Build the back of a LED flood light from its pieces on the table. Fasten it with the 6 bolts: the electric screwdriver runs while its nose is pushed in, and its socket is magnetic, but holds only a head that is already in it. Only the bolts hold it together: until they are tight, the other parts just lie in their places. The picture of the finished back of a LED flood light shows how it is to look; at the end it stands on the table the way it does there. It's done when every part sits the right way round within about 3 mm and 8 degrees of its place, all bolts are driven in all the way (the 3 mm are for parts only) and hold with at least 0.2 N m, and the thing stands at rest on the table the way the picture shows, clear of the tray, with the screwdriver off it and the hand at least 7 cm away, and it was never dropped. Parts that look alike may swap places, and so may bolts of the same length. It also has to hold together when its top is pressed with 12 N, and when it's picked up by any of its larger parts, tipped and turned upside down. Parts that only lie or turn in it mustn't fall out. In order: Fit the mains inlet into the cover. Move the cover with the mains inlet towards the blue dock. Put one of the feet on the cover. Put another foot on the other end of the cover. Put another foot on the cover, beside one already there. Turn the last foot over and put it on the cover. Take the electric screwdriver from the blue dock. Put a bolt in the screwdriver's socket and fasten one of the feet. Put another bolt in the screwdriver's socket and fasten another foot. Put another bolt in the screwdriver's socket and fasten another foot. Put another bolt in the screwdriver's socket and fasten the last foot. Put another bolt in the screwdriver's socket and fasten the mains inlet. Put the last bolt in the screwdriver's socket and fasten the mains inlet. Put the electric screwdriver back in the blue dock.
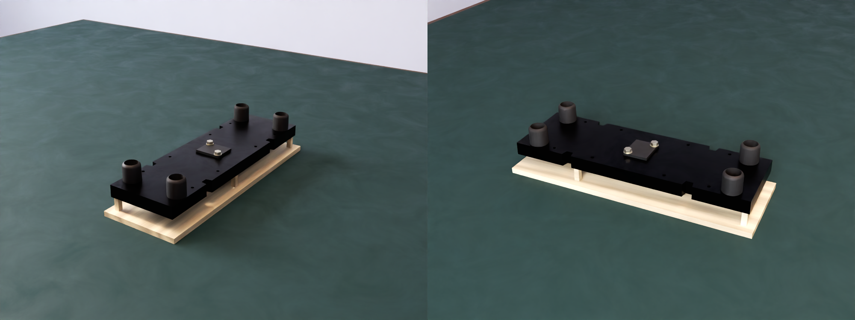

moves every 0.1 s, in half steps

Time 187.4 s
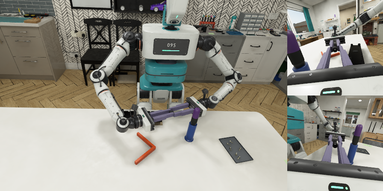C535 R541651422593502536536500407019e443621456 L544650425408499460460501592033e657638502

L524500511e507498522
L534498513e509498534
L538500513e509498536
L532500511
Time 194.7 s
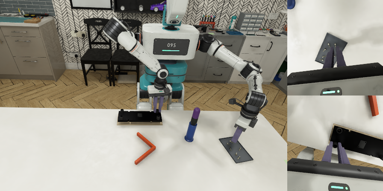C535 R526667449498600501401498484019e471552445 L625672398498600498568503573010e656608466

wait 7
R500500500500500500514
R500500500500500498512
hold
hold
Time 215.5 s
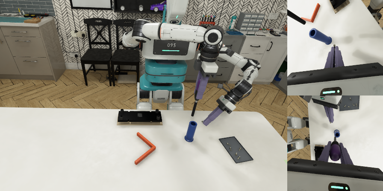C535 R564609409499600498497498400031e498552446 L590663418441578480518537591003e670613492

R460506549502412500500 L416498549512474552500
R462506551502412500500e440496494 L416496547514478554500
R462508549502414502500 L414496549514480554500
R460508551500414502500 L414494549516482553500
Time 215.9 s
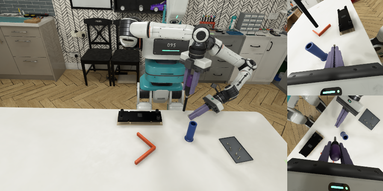C535 R555611420500600498565498424031e485551444 L569663431417549473484526595003e671618503

R460508551502414500500 L420494547518486551500
R460506551502414500500 L433494544518490547500
R465514545502424502500 L449496536515492539500
R473528533500440502500e470516497 L465498525509494526500
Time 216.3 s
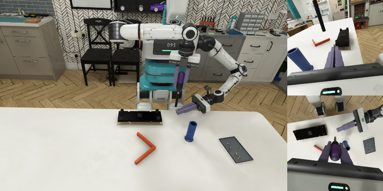C535 R548613430501600498597499477031e473555443 L554662440407522469470505595003e665631512

R483536519502462500500 L479498515506498514500
R494534508 L492500506502500506500
R500522502 L498500502
R502508502
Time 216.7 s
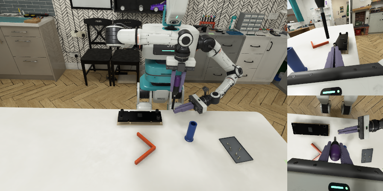C535 R546620433501600499600499494031e471558442 L551662442406516469468501595003e663634515

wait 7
R500500500
hold
hold
R500498500
hold
R504500506
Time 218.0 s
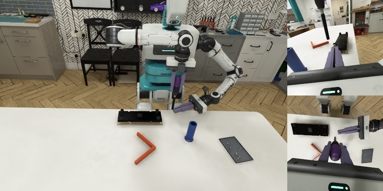C535 R546620433501600499600499494031e471558442 L551662442406516469469501595003e663634514

R510502514
R515506523
R517508529
R515510527
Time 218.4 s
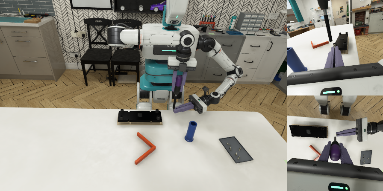C535 R549622437501600499600499494031e473558442 L551662442406516469469501595003e663634514

R511508518
R506506510
R504504502
R502502500
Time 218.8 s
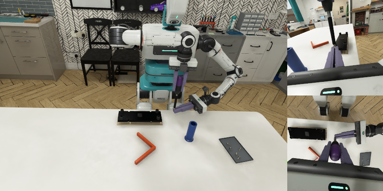C535 R550623440501600499600499494031e475558442 L551662442406516469469501595003e663634514

R500502500
R500504500
R500506500
R500506500500522500500
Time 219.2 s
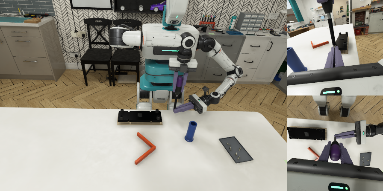C535 R551624440501600499600499494031e475559441 L551662442406517469469501595003e663634514

R500504500500554500500
R500502502500576502500e502478508
R500502502500584500500
R500502500500588500500
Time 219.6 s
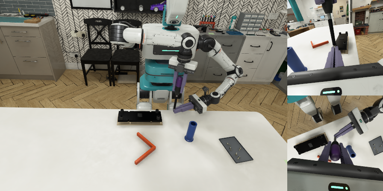C535 R550625440500600498584499446031e475555443 L551662442407517469469501595002e663634514

R500502500500590500500
R500502500500590500500e504474512
R500502500500590500500
R500502500500564500500
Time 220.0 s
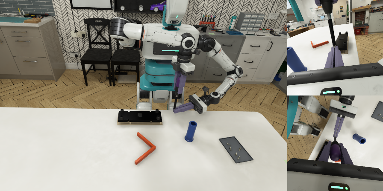C535 R549625440499600499539499408031e476550445 L551662442407517469469501595002e663634514

R500502500500526500500
hold
hold
hold
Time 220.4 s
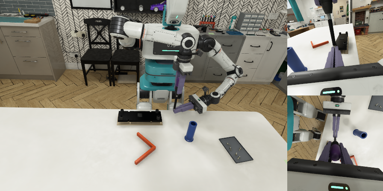C535 R549625441499600499520499402031e476549446 L551662442407517469469501595002e663634514

L500498500500500500514
L500498500500500500512
R500500500
L500498500500500502500
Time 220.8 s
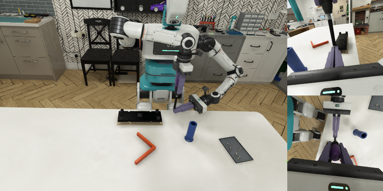C535 R549625441499600499520499402031e476549446 L551662442407517469469501595002e663634514

hold
hold
hold
hold
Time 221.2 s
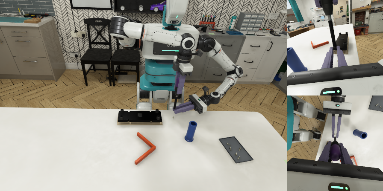C535 R549625441499600499520499402031e476550445 L551662442406517469469501595014e663634514

hold
hold
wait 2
R500494500
R500486500
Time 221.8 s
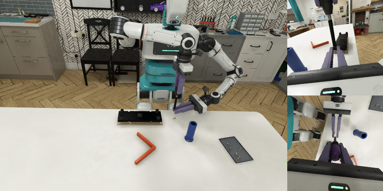C535 R549625441499600499520499402031e476550446 L551662442406517469469501595014e663634514

R502476500
R500464502
R500460502
R500468502
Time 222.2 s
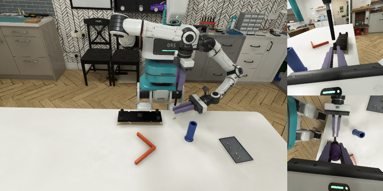C535 R549619441499600499521499402031e475547447 L551662442406517469469501595014e663634514

R500480500
hold
hold
hold
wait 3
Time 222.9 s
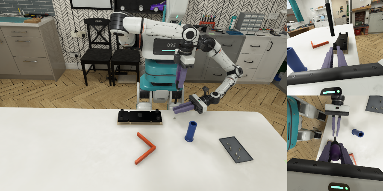C535 R549616441499600499520499402031e475546447 L551662442406517469469501595014e663634514

hold
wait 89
R496498498 L498500500494502496500
R484500495 L498500500484504487500
R464502491 L498502500475506477500e519470471
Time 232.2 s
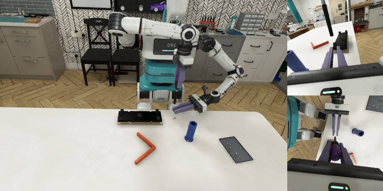C535 R548616440499600499520499402031e474547447 L551662442407519469470508595014e664633513

R444504484 L496506500461512465500
R429506480e434506510 L496506500453518456503
R417506475 L496504502451522454500
R411506473 L498504502451526454500
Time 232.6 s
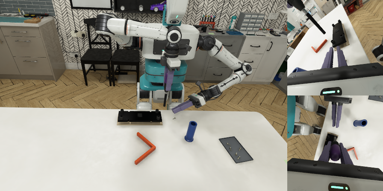C535 R531617435499600499520499402031e460548449 L550663442412539472494549587014e668624503

R409508473 L500506500452530452500
R409508471 L500508500454532452503
R409506471e431518532 L500508500455536455496
R415504473 L500506500457540457495
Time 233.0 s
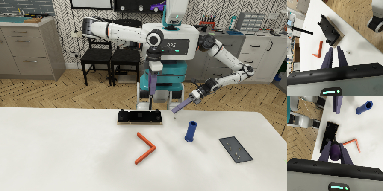C535 R511619429499600499520499402031e443554455 L550664441422558476534571562017e666623494

R425502480 L500504500459542457500
R440502484 L500504502461544457505
R458502489 L500504502465548457500
R476502493 L502504502469550459500
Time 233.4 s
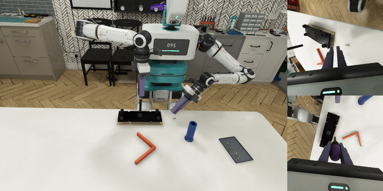C535 R499620426499600499520499402031e434557460 L550665441437575482572566523012e661622482

R490500498 L502506500471552459500
L502506502473556459500
L502504502477558461500
L502502502481558463500
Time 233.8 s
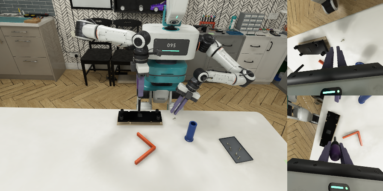C535 R498620426499600499520499402031e433558461 L550665441455589489588541477012e652619468

L502500502483560463500
L504500502487560464503
L504500502491562466500
L502500502493564466500
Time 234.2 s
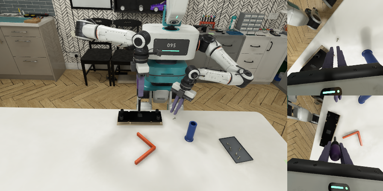C535 R498620426499600499520499402031e433558461 L551665441477597496575515435014e640613455

L502500502497564468500
L502506502501560470495e443468464
L502520502503554474500
L502528500503538482500
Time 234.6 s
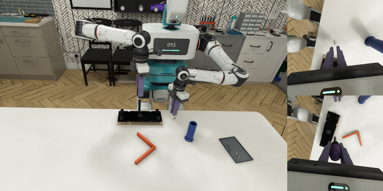C535 R498620426499600499520499402031e433557460 L550668441498600502543503410010e628607447

L502532500500518492500
L500524500
L500512502
hold
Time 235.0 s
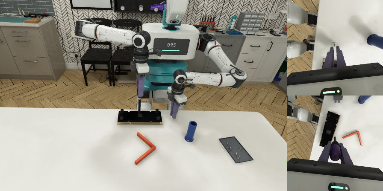C535 R498620426499600499520499402031e433557460 L550672441500600502539502408010e625608447

hold
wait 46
L500504500502498500500
L502510500502494500500
L502512500500492500500
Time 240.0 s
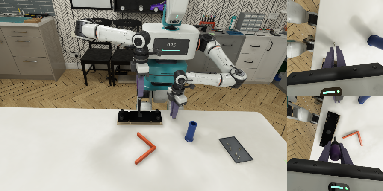C535 R498620426499600499520499402031e433557460 L550673441500600503540503408010e626609447

L502512500498492500500
L502510500
L502510500500496500500
L502512500
